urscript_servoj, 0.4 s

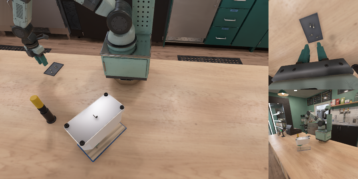R joints 84 50 -1 102 1 28 -66, 37 -516 93, -1 1 -100, 33 94 0, 28. Camera 726 97 756, -62 -5 -78, -8 100 1
servoj([1.4743, 0.8759, -0.0207, 1.7794, 0.0107, 0.4891, -1.1606])
rq_move(179)

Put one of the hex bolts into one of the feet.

servoj([1.4907, 0.8903, -0.0123, 1.7818, 0.0211, 0.4642, -1.1615])
